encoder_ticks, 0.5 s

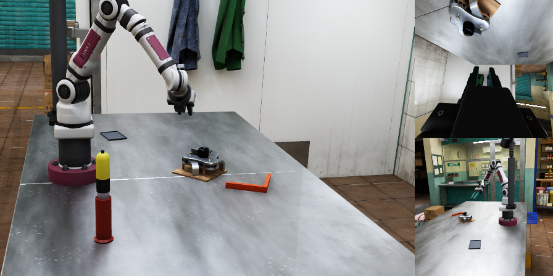R joints 40 25 113 26 92 14, 349 -45 985, 28 78 -56, -94 35 2, 24. Camera -17 -1705 1391, 25 93 -28, 97 -25 4
2501,2335,3330,2340,3093,2208,24

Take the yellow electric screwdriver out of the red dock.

2610,2231,3195,2069,3319,2214,28
